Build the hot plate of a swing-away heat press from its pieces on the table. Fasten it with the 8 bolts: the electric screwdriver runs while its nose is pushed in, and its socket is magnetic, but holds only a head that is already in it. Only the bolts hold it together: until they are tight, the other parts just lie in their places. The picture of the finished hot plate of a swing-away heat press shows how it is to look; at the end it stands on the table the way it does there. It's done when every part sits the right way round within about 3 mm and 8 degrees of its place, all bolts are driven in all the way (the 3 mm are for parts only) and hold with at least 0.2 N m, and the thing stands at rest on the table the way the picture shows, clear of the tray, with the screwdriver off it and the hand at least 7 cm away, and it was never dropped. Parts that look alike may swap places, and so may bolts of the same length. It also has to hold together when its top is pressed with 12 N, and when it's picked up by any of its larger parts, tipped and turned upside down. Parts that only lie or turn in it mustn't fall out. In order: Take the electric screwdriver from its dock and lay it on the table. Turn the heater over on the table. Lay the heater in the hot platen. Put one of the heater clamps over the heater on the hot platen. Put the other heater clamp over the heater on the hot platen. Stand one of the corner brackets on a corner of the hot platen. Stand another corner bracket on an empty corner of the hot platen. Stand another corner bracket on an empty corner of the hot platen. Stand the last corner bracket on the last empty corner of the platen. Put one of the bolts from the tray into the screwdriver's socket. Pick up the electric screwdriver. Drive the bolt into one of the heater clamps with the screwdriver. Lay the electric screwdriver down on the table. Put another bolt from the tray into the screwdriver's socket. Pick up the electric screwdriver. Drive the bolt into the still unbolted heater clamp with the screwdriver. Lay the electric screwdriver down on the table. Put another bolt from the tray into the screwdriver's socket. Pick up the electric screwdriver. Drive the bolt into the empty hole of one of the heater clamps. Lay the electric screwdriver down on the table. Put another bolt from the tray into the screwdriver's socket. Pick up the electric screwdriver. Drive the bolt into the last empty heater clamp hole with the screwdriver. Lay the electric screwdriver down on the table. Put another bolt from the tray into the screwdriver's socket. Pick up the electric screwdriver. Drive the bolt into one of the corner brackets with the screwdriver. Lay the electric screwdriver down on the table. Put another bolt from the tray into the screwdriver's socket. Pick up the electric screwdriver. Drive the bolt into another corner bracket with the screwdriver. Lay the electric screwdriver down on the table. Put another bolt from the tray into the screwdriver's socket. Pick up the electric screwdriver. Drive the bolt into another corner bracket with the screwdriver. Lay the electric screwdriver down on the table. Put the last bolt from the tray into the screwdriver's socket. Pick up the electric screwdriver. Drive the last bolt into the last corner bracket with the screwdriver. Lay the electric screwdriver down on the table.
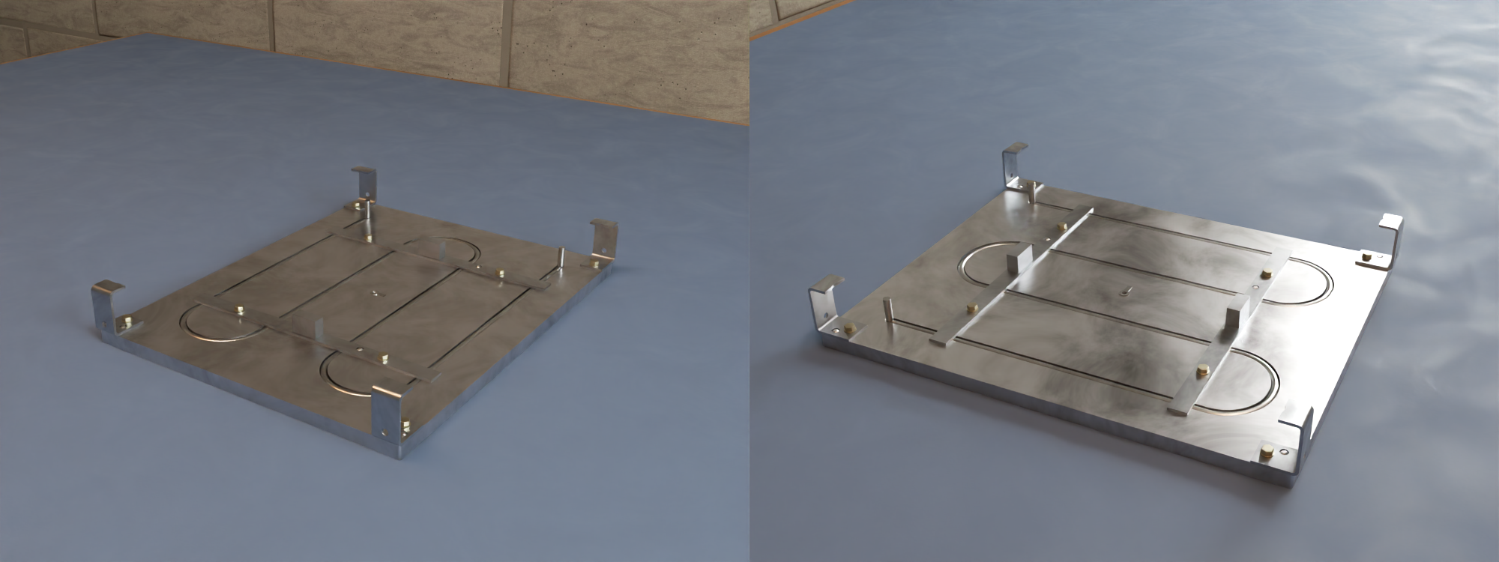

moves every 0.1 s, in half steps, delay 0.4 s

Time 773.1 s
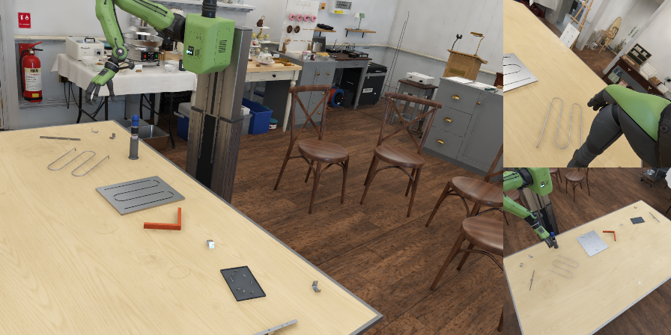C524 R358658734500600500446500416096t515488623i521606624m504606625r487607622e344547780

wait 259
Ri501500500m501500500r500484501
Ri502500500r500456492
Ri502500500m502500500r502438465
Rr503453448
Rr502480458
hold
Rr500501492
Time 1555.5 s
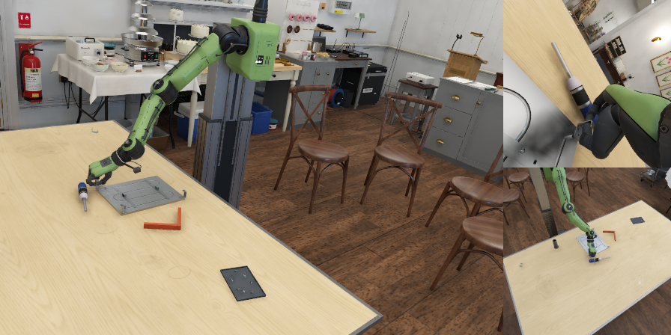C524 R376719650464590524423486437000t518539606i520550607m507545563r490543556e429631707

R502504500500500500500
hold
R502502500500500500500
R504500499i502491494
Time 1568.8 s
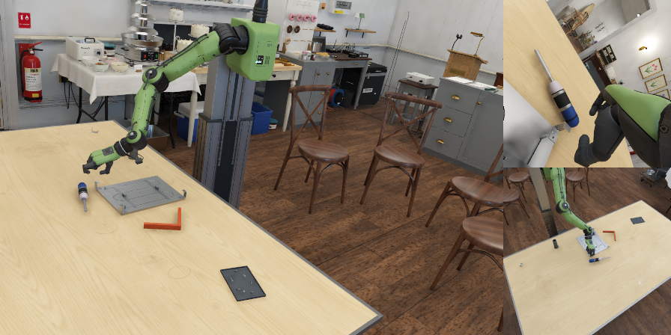C524 R375708653455587519427476436025t517519607i516574608m507543574r490540566e418622714

hold
hold
Rt500502499i500498502
Rt500509495i500491510
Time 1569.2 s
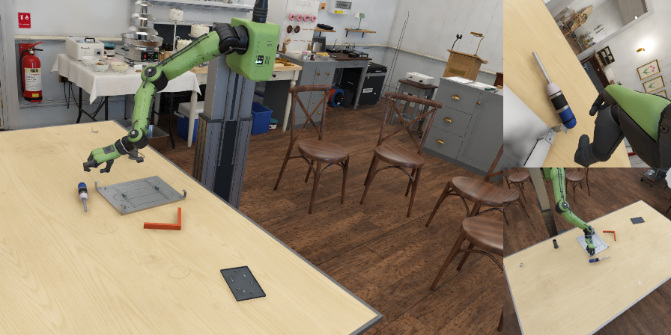C524 R375706653454587519427475436025t517519607i516574608m507543574r490540566e417620714

Rt502517487i500481516
Rt503520480i501477513
Rt503515482i501484505
Rt502508488i501491500
Ri501494498
Rt501501496
Rt500501497
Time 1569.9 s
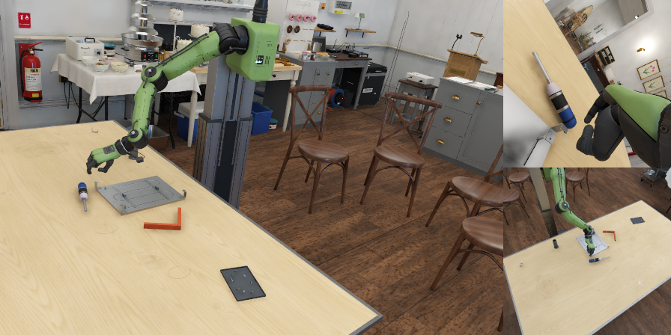C524 R375707653454587519427476436001t519536595i516559626m507543574r490540566e417620714

Rt500501498
Ri500502501
Ri500502501
hold
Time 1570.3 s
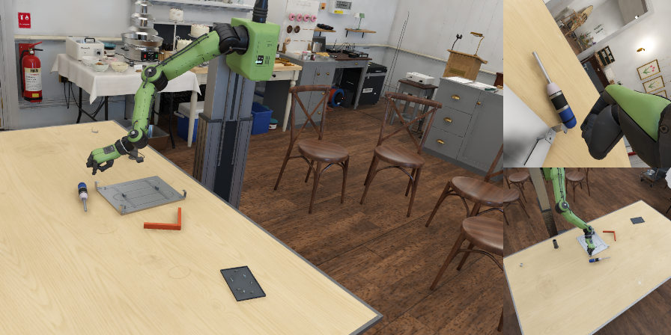C524 R375707653454587519427476436000t521543583i518546624m507543574r490540566e417620714

Ri499502500
hold
hold
Ri500502501
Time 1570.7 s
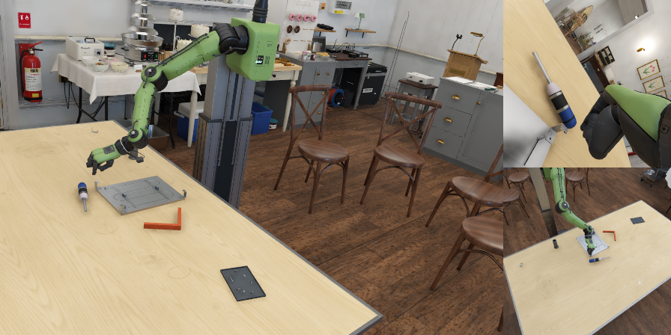C524 R375707653454587519427476436000t521544581i518547624m507543574r490540566e417620714

Ri500502501
hold
hold
R505496493498502500500
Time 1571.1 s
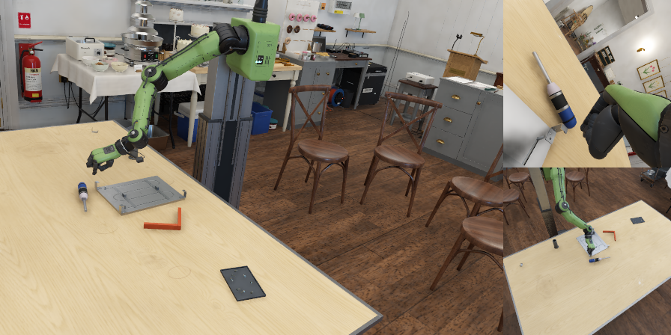C524 R375707653454587519427476436000t521544581i518546624m507543574r490540566e417620714

R518490479492504499500
R535486461485508495500
R552484446477510490500
R565488440474514485500
R571492443474516483500
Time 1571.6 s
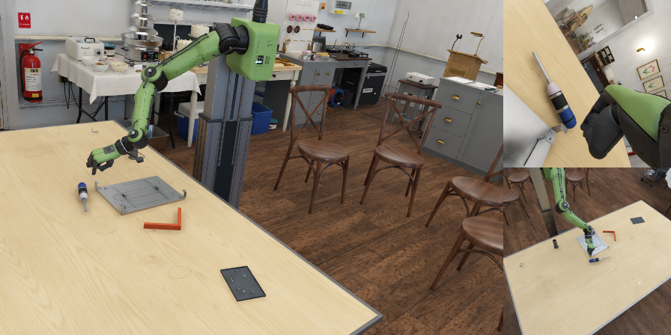C524 R375706652455587518427475437000t521544581i518548625m507543574r490540566e417620714

R574498450475516481500
R572504458475516479500
R565510466479516480500
R551512474485514483500
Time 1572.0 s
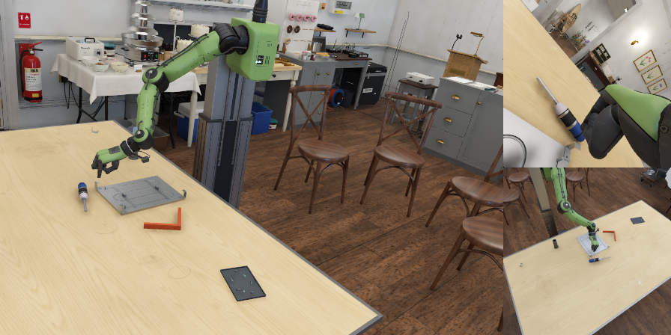C524 R385704642461592508421471446000t521544581i518548625m507543574r490540566e420622711

R533510483490508488500
R515504493
hold
hold
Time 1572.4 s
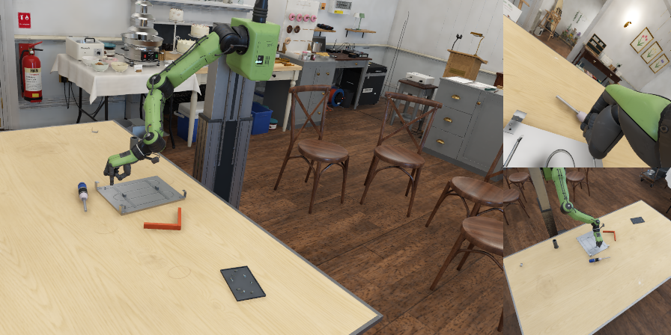C524 R400705632474597496412475461000t521544581i518548625m507543574r490540566e425627707

hold
hold
B500500499
R497502504500502500500 B499500494
